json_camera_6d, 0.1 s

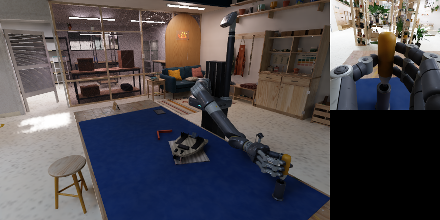R 533 251 813, 40 27 -88, -91 15 -37, 28, tips 0 -25 174, 30 26 178, 0 27 178, -30 27 177. Base. Camera 690, -2 -94 -33
{"arm": {"position": [0.533, 0.251, 0.813], "rotation": [-0.033, -0.951, -0.306, -0.915, 0.152, -0.374], "gripper": 0.028, "thumb": [0.000, -0.025, 0.174], "index": [0.030, 0.026, 0.178], "middle": [0.000, 0.027, 0.178], "ring": [-0.030, 0.027, 0.177]}, "base": [0.000, 0.000, 0.000]}

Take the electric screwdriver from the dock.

{"arm": {"position": [0.532, 0.249, 0.813], "rotation": [-0.033, -0.951, -0.306, -0.915, 0.152, -0.374], "gripper": 0.014, "thumb": [0.000, 0.000, 0.163], "index": [0.030, 0.013, 0.174], "middle": [0.000, 0.014, 0.174], "ring": [-0.030, 0.014, 0.173]}, "base": [0.000, 0.000, 0.000]}
